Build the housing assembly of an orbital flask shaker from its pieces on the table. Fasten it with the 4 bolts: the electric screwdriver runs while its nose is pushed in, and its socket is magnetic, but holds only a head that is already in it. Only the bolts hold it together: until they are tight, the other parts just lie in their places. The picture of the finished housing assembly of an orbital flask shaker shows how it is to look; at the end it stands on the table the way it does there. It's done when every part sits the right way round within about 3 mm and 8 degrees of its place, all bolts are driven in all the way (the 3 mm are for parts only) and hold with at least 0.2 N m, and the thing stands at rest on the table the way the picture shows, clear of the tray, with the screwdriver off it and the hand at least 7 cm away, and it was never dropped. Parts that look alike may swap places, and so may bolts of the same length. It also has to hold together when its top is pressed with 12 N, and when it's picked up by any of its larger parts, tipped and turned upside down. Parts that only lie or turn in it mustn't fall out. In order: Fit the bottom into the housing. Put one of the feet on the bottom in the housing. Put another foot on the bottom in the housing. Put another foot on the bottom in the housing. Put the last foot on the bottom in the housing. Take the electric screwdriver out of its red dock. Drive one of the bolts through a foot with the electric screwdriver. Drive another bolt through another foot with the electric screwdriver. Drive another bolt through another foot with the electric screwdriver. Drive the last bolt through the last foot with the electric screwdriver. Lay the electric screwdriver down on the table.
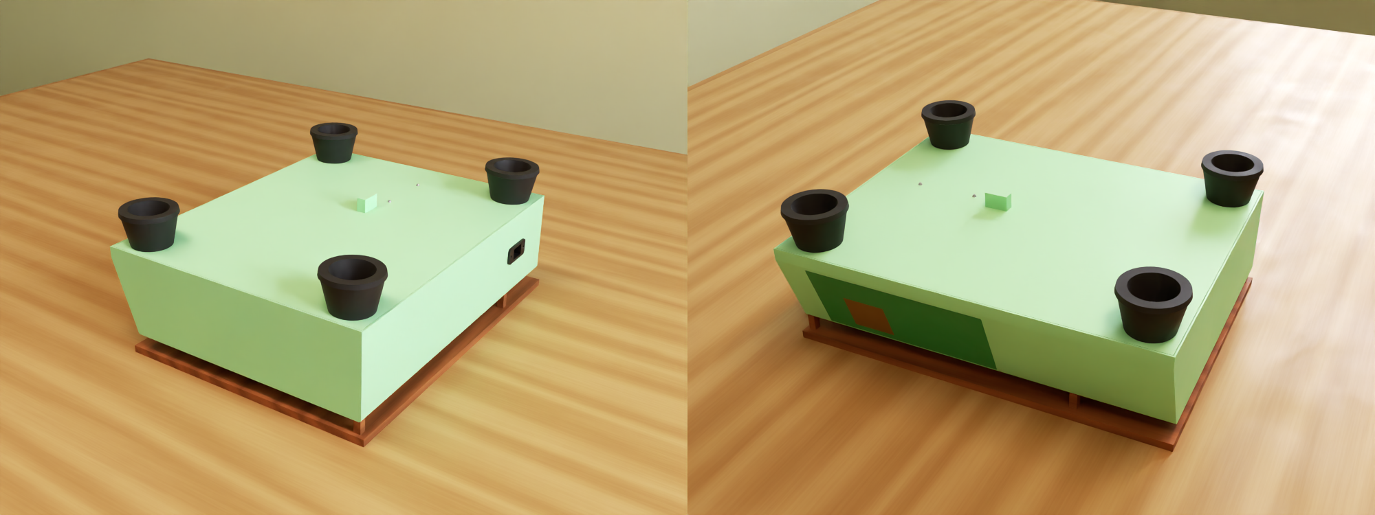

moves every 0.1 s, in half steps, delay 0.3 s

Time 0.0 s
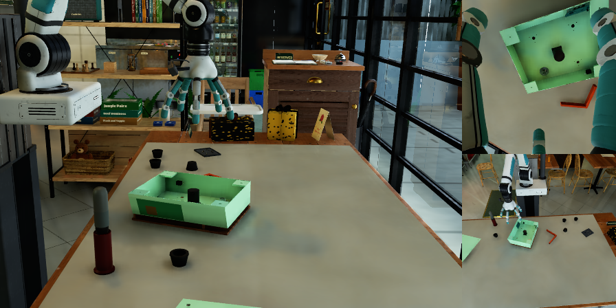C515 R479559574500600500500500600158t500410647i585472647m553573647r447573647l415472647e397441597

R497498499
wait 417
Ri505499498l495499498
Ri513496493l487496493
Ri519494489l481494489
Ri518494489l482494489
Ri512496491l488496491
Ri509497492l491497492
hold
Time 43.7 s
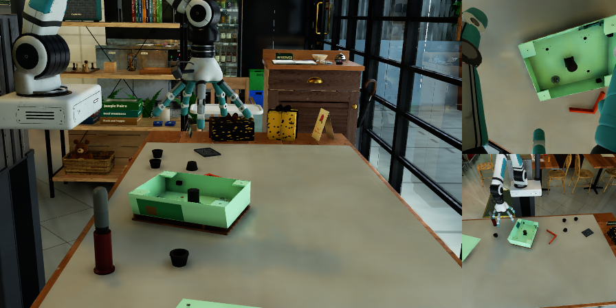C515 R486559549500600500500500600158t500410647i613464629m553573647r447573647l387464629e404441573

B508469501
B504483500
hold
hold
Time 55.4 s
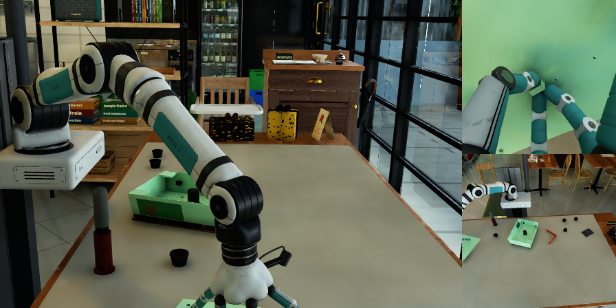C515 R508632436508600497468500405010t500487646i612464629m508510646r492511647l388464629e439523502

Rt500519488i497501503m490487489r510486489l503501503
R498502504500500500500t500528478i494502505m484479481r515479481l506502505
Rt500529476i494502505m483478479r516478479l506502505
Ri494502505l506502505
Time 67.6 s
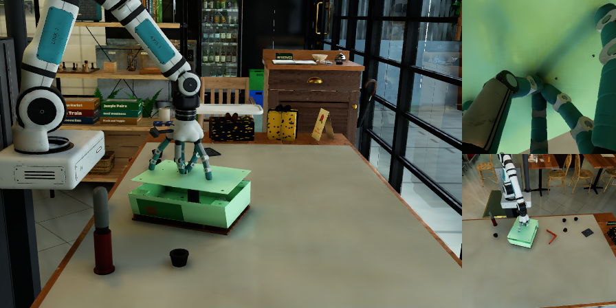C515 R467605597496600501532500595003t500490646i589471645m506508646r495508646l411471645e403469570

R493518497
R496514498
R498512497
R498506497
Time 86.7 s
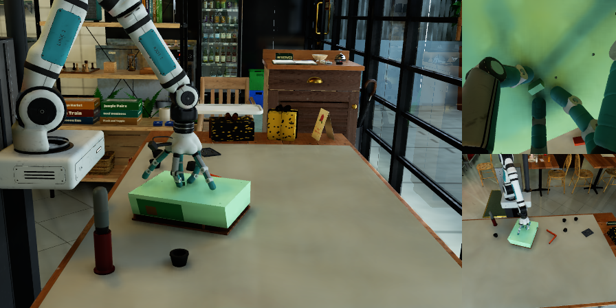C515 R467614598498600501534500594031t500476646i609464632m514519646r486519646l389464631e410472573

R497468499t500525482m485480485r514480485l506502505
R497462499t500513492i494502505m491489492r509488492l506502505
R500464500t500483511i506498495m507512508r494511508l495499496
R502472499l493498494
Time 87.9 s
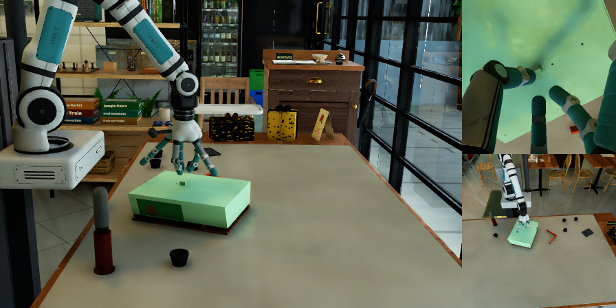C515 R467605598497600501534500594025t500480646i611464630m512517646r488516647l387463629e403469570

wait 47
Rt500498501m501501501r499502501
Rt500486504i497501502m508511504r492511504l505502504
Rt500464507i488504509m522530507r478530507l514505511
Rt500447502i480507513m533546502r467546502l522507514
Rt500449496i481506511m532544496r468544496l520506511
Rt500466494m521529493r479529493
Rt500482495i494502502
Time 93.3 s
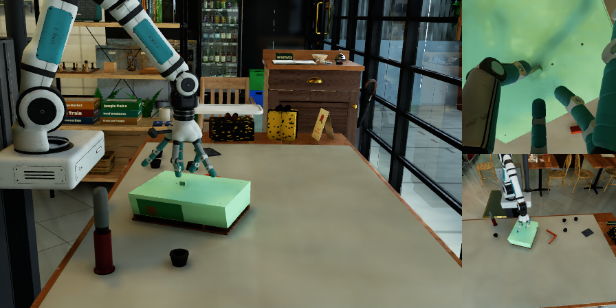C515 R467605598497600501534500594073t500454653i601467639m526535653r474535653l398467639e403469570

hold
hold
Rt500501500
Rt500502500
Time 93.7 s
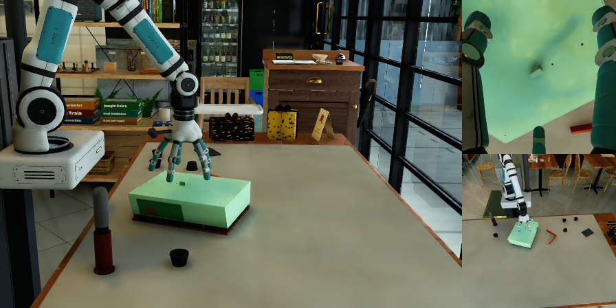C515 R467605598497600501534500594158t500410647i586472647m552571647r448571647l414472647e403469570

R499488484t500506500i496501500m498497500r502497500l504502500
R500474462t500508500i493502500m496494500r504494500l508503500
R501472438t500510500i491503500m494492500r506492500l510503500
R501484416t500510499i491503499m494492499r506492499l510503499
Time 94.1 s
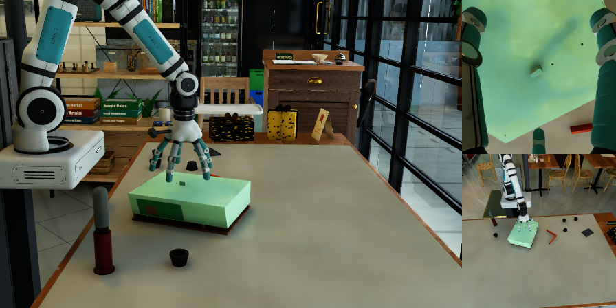C515 R467605597497600501534500594158t500411647i585472647m553572647r447572647l414472647e402469569

R503498405499500498500t500508499i490503499m494492499r506492499l509503499
R506508406t500506500i490503500m494492500r506492500l509503500
R506512406t500505500i490503500m494492500r506492500l510503500
R505516404t500506500i490504500m493491500r507491500l511503500
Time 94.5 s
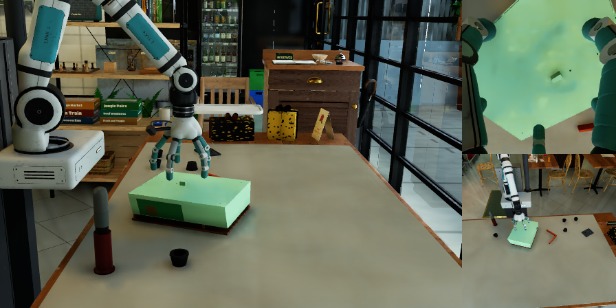C515 R467601582498600502534499594137t500423646i573476647m545562647r455562647l427476647e397467564

R507516403t500507500i489504500m493491500r507491500l511504500
R505518404497500499500t500508500i489504500m493491500r507491500l511504500
R499524403496500498500t500508500i489503500m493491500r507491500l511504500
R497528402t500508500i489503500m493491500r507491500l511504500
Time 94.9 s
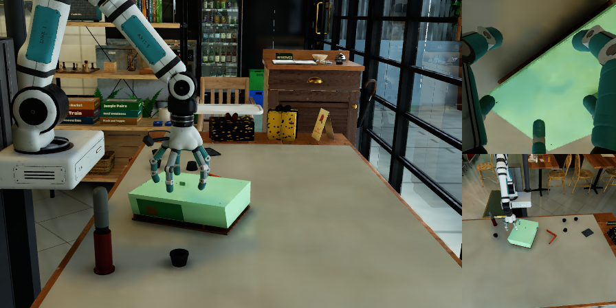C515 R470604559498600502534499594112t500432646i559481647m537550647r464550647l441481646e400468560

R498528404t500509500i489503500m493490500r507490500l511503500
R504526407t500509500i489504500m493490500r507490500l511503500
R507530407t500510500i495502500m497496500r503495500l506502500
R507536410t500510500i495502500m497496500r503496500l505502500
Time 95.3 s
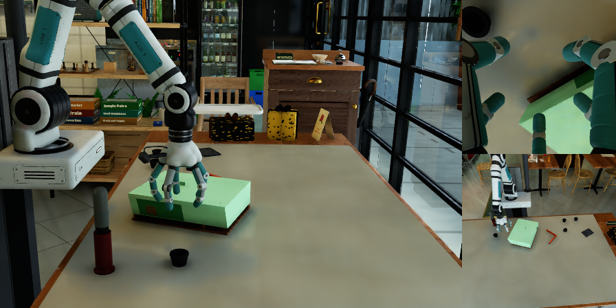C515 R470609541499600501534499594091t500441646i548484647m529541647r471541647l452485646e406470554

R505542430t500511500i496501500m498497500r502497500l504501500
R505544452t500501500i497501500l502501500
R503530475t500509498i484505495m490486495r510486495l516505495
R500510493t500520493i470510487m482475487r518475487l529510487
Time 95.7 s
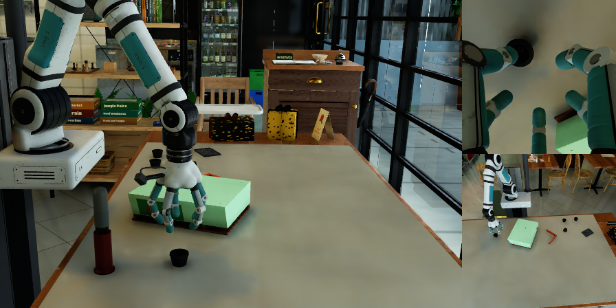C515 R472618520499600502534499594069t500455646i539487647m524533647r476533647l461487647e415475545

Rt500528489i465512480m478470480r522470480l535512480
R498498501499500498500t500496502i513496504m508511504r492511504l487496504
Ri525492511l475492511
Rt500484507
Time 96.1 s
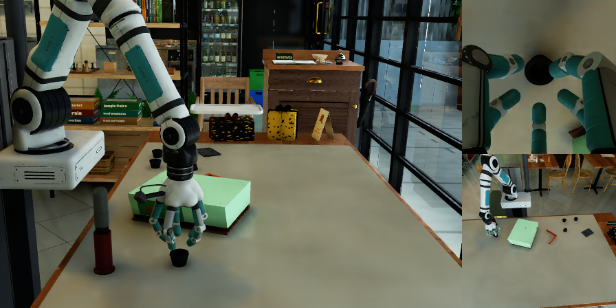C515 R472622517499600501534500594018t500475640i512496636m507511636r493510636l488496636e419477542

hold
hold
hold
hold
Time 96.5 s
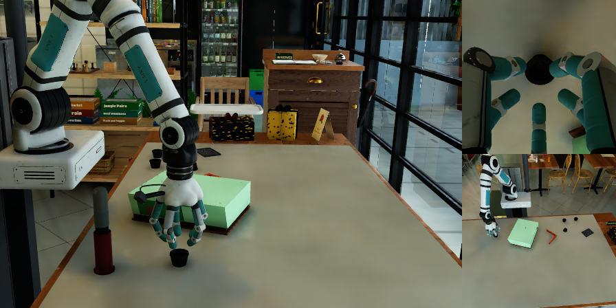C515 R472622517499600501534500594059t500462646i535489646m521530646r479530646l465489646e419477542

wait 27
R499500498
R499514498
R498532501
R497538502
R495536503
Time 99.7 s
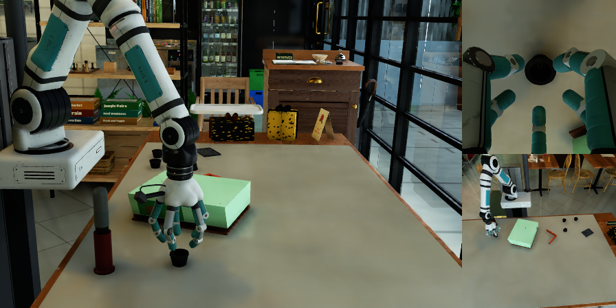C515 R472624517499600501534500594062t500461647i537488647m523531646r477531646l463488646e420477542

R496532500
R494530499
R496518498
hold
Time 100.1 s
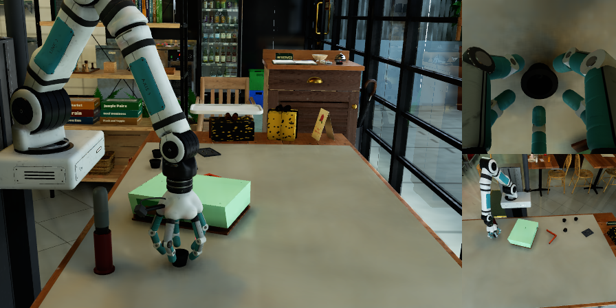C515 R472632517499600501534500594062t500461647i537488647m523531646r477531646l463488646e425481539

hold
Rt500502500i499500500l501500500
Rt500505500i495501500m498497500r502497500l504501500
R500500500t500508500i492502500m496494500r504494500l507502500
Rt500510500i490503500m494492500r506492500l510503500
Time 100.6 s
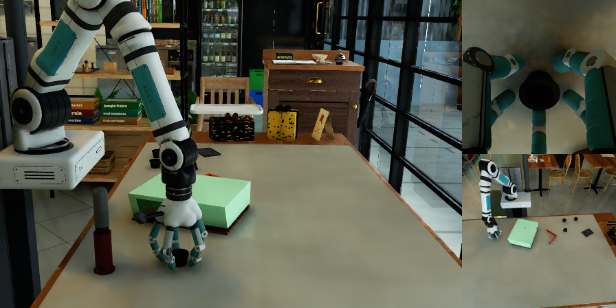C515 R472634517499600501534500594062t500461647i537488647m523531646r477531646l463488646e427482538

Rt500511500i489504500m494491500r507491500l511503500
Rt500506500i495502500m494492500r506492500l506502500
Rt500505500i495502500m497496500r503496500l505502500
Rt500503499i495502498m498498499r502498499l503501499
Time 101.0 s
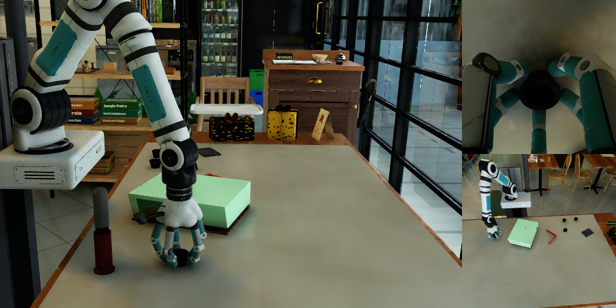C515 R472634517499600501534500594042t500472647i527491647m517524646r483524646l472491647e427483538

Rt500508496i488504494m495493495r506492495l510503495
Rt500513493i482506490m490487491r510486491l516505491
Rt500514493i481506490m490485491r511485490l518506491
Rt500513494l517505492
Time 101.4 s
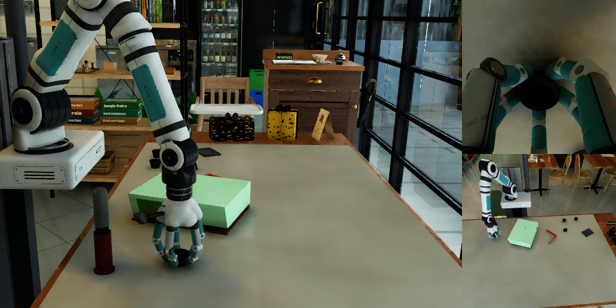C515 R472634517499600501534500594037t500475647i524492647m516522646r484522647l475492646e427483538

Rt500512494l516505492
Rr510486492
hold
hold
hold
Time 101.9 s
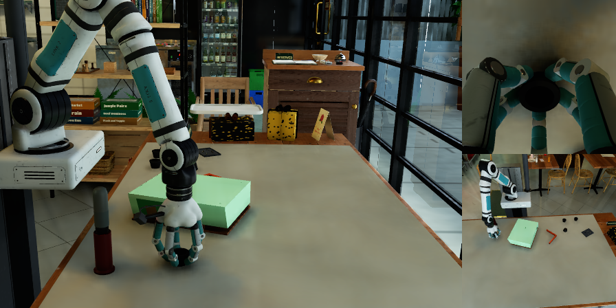C515 R472634517499600501534500594036t500476646i524492646m515521646r485521646l476492646e427483538

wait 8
Rl516506492
R503484508
R510466520
R519450537
R527442549i483505491l516505492
R531442559
R534444564
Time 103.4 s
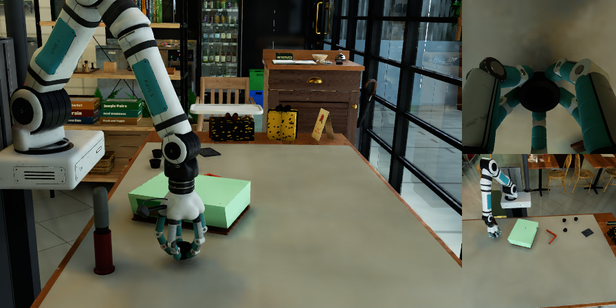C515 R474628521500600500534500594036t500476646i524492646m516521646r485521646l476492646e424479542

R533444567
R532444568
R534448564
R537452562
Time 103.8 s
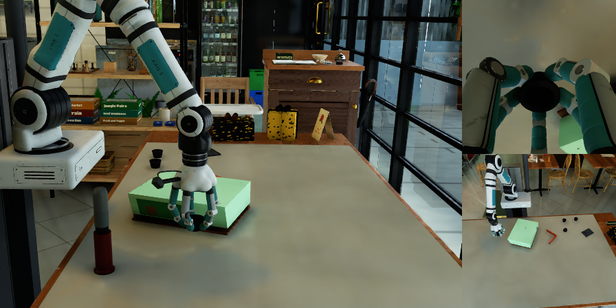C515 R482615535500600500534500594035t500476646i524492646m516521646r485521646l476492646e418475551

R537454564
R536454567
R531466559
R520484546
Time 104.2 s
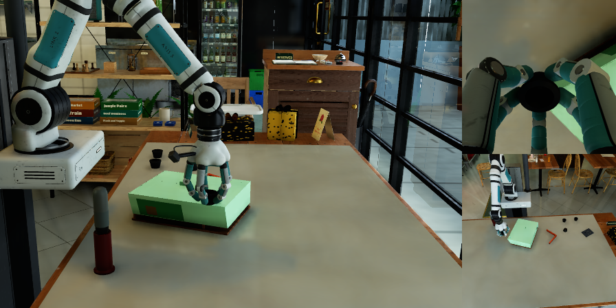C515 R490605550499600500534500594035t500476646i524492646m516521646r485521646l476492646e415473557

R510496527
R504498509
hold
hold
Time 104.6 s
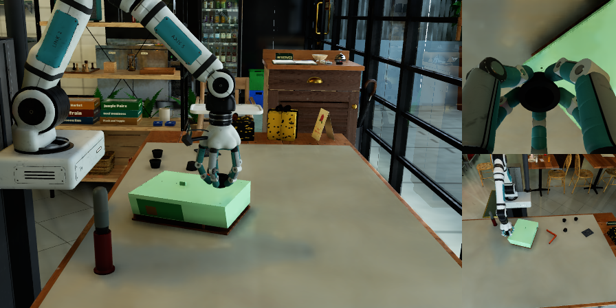C515 R495600561499600500534500594035t500476646i524492646m515521646r485521646l476492646e416473561

hold
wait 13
R497504499
R497522499
R498538501
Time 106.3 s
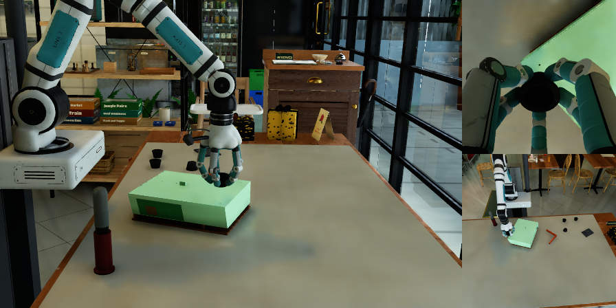C515 R495600561499600500534500594035t500476646i524492646m515521646r485521646l476492646e416473561

R498544501
R496540498
R496530498
R499520498
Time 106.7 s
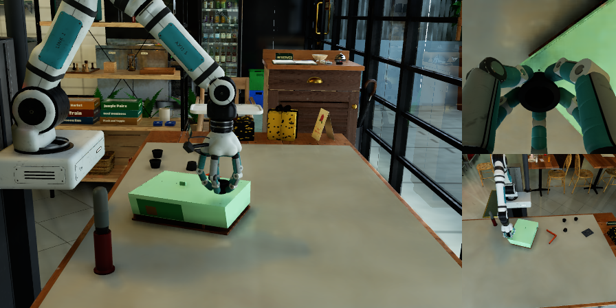C515 R495608561499600500534500594035t500476646i524492646m515521646r485521646l476492646e421475561

Rr510485491
Ri483506492
hold
hold
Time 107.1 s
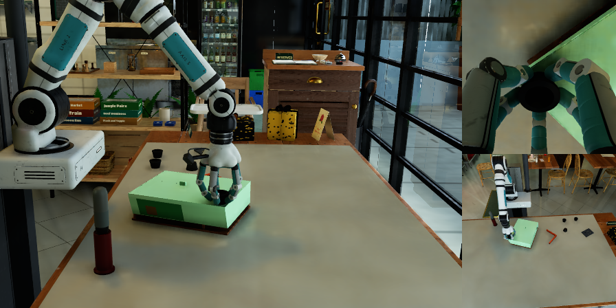C515 R495613561499600500534500594035t500476646i524492646m515521645r485521646l476492646e424477561

hold
Rt500509496i488504495m493490495r508490495l511504495
Rt500503499i496501499m498497499r502497499l503501499
Rt500499500i501500500m500501500r499500500l499500500
hold
R497500499t500499499m500500499r500500499
Ri501500499m501500499r500501499l500500499
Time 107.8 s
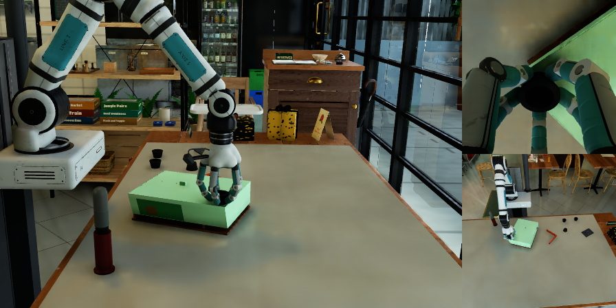C515 R495613561499600500534500594037t500475647i524492647m516522646r484522646l475492646e424477561

Rt500497500i503499500m502502500r498503500l497499500
Rt500492500i508497500m505507500r495506500l493497500
Rt500489501i510496500m507509501r494508501l489496501
Ri509497500
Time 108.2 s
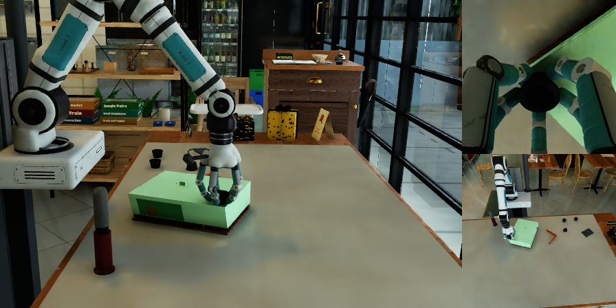C515 R495613561499600500534500594041t500473646i526492646m517523645r483524646l474491646e424477561

Rt500495500m502504500l495499500
Rm500501500
R499492498
R498472497
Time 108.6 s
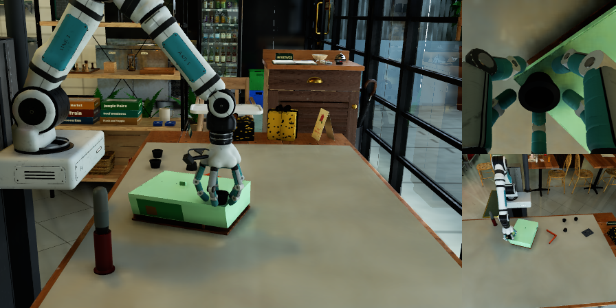C515 R495613561499600500534500594061t500462647i536488647m523532646r477531647l464488647e424477561

R496450498
R497444499
R499452498
R501472497
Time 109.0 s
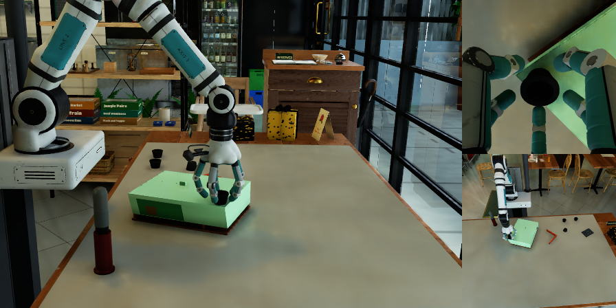C515 R494606561500600500534500594062t500461646i537488647m523532646r477531647l463488646e420475561

hold
hold
hold
hold
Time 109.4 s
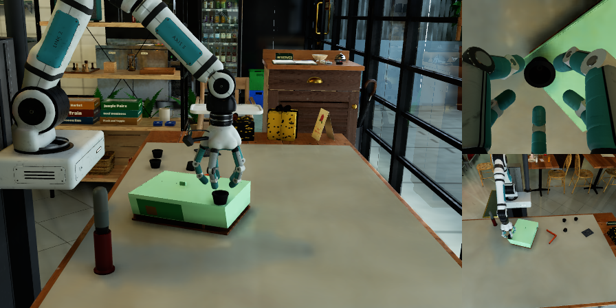C515 R495601561500600500534500594062t500461646i537488647m523532646r477531647l463488646e416473561

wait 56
R496496512500502500500
R494490535503506501500
R487490561504512502500
R480498584504516502500
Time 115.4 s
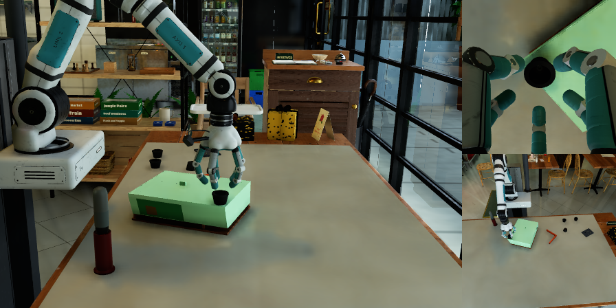C515 R494600563499600500535500594062t500461646i537488647m523532646r477531647l463488646e416473561

R477506598506516501500
R476510599508518502500
R478510595507518503500
R480508591507518503500
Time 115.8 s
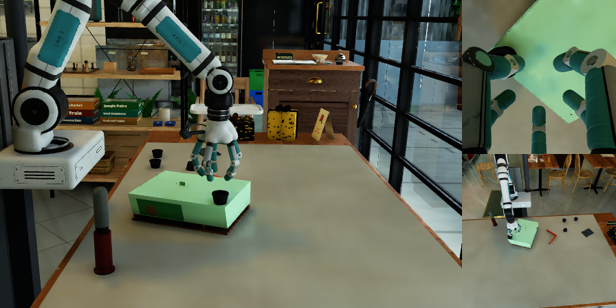C515 R490601582498600504546497589062t500461646i537488647m523532646r477531647l463488646e414473566

R480506591508518502500
R478506592509518503500
R480508594508518505500
R482512595507518503500
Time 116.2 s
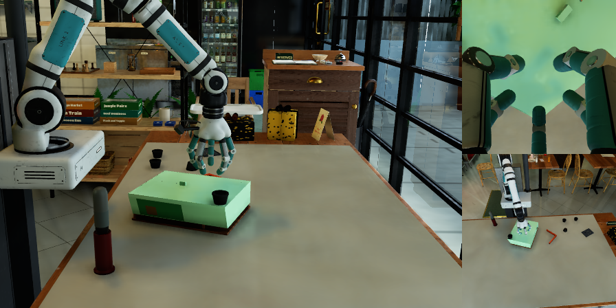C515 R486603601497600508556495582062t500461646i537488647m523532646r477531647l463488646e415473572

R481514596508518502500
R481512596508518502500
R480510594508518502500
R476512592508518502500
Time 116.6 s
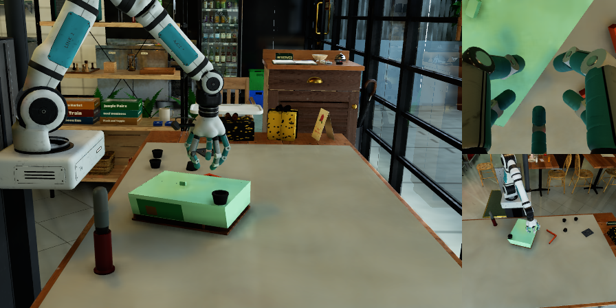C515 R481606625496599513569493572062t500461646i537488647m523532646r477531647l463488646e416476579

R476514592508518502500
R477514593507518503500
R478514595507516503500
R479514597508516502500
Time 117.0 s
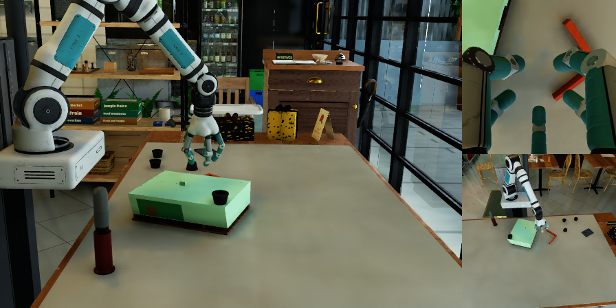C515 R477609644497598518577491563062t500461646i537488647m523532646r477531647l463488646e418479588

R478514595508518502500
R477518593507518503500
R478520592507518503500
R482520590508518502500
